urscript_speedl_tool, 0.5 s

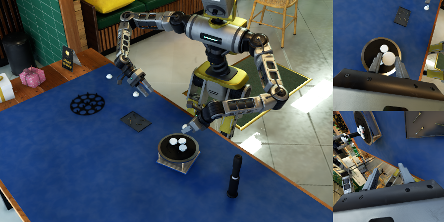R -103 1120 1513, 65 62 -44, -44 78 45, 54. L 81 1092 1208, -52 78 35, 57 1 82, 36. Base. Camera 1280, -1 64 77, 100 1 0

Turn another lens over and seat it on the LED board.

speedl(in_tool([-0.088, 0.214, -0.067, -0.92, 0.14, 0.12]), a=5) # right
rq_move(130) # right
speedl(in_tool([-0.109, -0.031, 0.033, 0.00, -0.42, 0.00]), a=5) # left
rq_move(178) # left
set_base([0.000, 0.000, 0.000])
